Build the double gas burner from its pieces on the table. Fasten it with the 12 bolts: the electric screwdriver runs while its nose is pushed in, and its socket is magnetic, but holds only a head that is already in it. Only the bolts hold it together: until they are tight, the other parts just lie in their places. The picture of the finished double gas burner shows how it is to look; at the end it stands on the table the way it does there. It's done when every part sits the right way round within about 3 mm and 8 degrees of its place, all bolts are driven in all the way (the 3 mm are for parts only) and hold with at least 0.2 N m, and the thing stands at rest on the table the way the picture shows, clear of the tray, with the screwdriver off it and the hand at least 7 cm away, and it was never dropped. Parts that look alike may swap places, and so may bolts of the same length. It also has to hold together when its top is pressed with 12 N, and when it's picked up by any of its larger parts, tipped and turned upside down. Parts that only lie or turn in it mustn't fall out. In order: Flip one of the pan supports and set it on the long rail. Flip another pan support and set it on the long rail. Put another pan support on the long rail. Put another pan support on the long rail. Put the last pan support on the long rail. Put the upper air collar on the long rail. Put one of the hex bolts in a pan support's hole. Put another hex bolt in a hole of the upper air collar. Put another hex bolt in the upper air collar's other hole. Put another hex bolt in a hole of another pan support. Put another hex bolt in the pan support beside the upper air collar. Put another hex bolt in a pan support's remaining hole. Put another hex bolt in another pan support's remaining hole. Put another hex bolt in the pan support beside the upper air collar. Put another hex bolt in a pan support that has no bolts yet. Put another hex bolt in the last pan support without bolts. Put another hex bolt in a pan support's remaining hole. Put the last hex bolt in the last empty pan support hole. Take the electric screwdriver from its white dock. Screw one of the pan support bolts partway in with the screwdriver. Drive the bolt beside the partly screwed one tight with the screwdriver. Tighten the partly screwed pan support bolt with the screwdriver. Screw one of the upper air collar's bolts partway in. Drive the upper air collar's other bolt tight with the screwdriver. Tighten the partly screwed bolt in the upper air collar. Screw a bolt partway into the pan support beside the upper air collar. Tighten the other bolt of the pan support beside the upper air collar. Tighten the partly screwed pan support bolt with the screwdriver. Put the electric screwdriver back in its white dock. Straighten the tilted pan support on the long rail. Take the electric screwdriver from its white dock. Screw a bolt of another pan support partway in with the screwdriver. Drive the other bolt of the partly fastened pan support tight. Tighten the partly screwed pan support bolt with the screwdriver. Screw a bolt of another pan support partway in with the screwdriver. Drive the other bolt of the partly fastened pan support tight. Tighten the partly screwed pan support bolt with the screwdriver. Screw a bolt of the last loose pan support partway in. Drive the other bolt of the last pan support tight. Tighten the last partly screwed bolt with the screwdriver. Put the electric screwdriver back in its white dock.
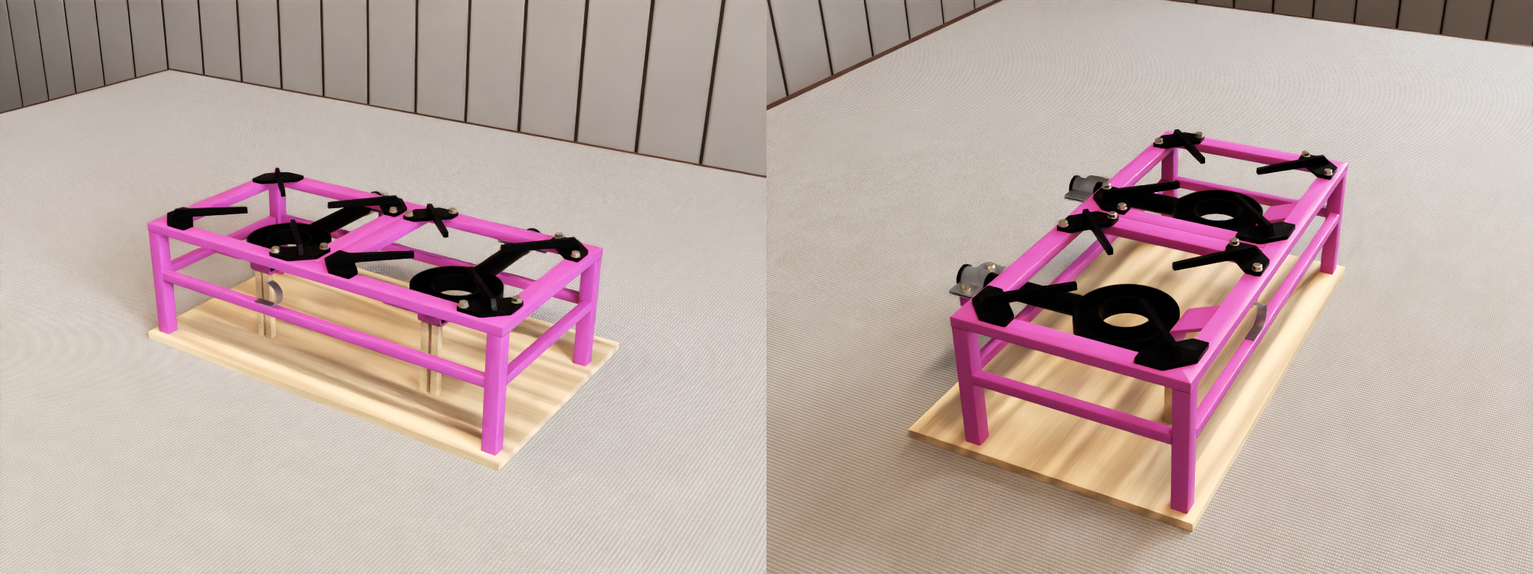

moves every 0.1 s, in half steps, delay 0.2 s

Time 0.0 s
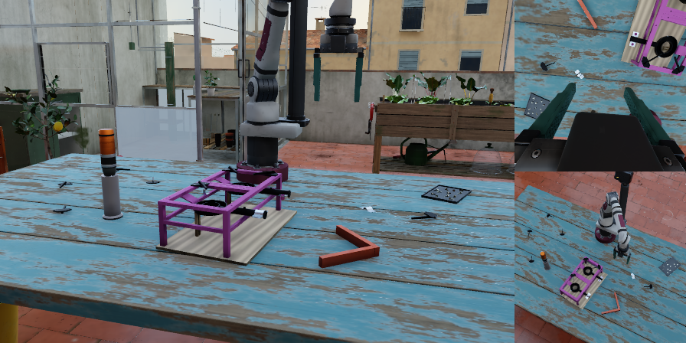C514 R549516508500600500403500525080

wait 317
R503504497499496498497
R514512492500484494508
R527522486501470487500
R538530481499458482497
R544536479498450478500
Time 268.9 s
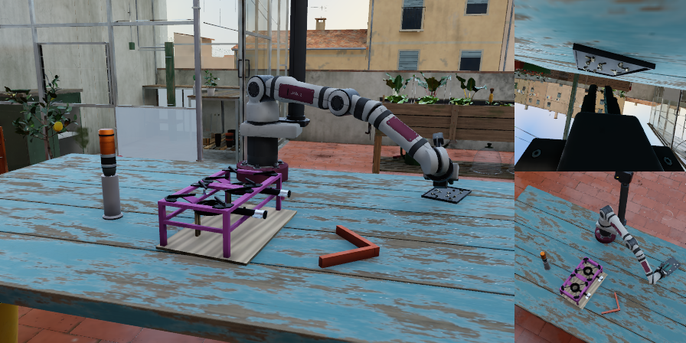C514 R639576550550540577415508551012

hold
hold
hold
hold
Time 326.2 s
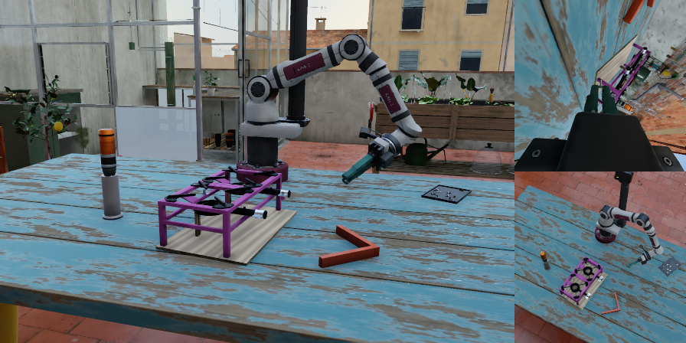C514 R558567524423541451491417445006

R445490462520464546500
R447484459520464546500
R448480457521466546500
R451480458524468547500
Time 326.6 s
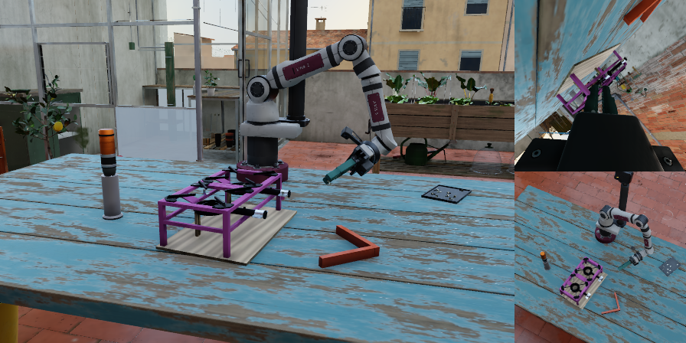C514 R545565515428524435534430437006

R452480462524468547500
R451478466525468545500
R452482472527470544500
R452488478527472544500
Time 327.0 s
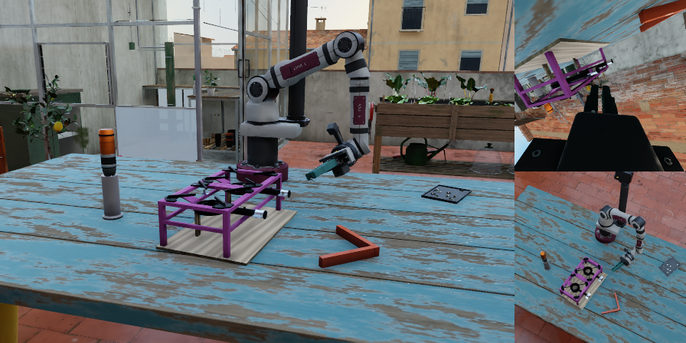C514 R534560506440515422569460440006

R460496484523476537500
R473510491518482526500
R484514496513488515500
hold
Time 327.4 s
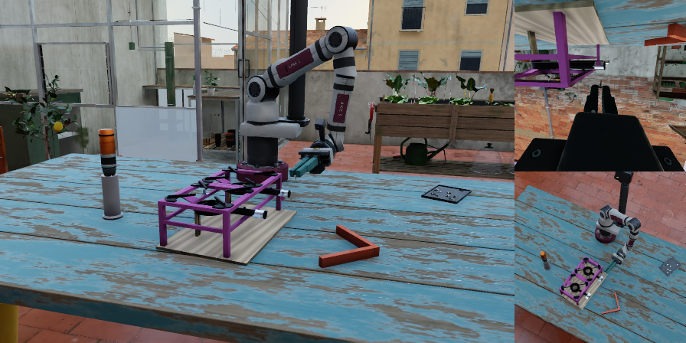C514 R525559502452515413587493451006

hold
hold
hold
hold
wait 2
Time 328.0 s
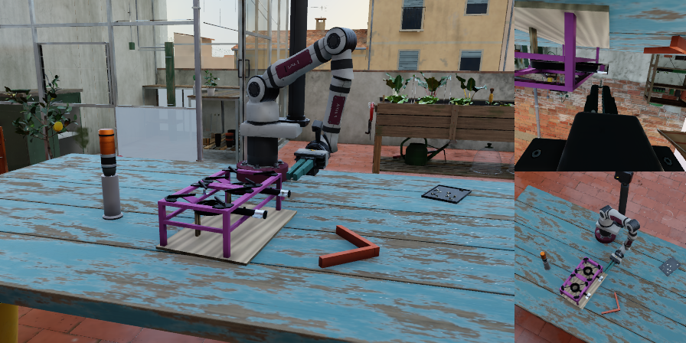C514 R523560502454516412589499454006

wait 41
R496500495
R493502483
R493502475
R492500479
R492500486
R492502486
